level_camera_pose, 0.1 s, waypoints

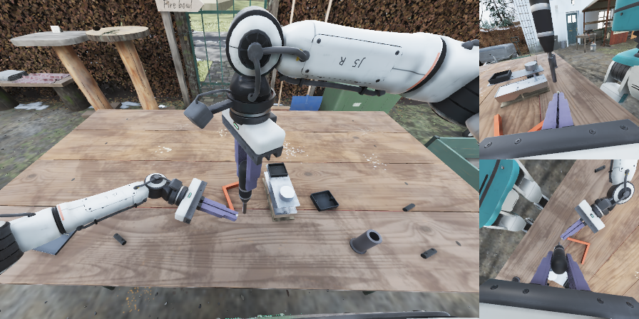R 16 301 230, 0 100 0, -46 0 89, 33. L -21 505 233, 91 36 -20, -22 0 -98, 2. Base. Head -3 46. Camera 579, 0 72 69, 100 0 0
R504575308500600500454500589033 L495626308591536480478500402002 B500500500 E500500

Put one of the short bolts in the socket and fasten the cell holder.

R504575308500600500455500589023 L500627307591535480478501402003 E501500
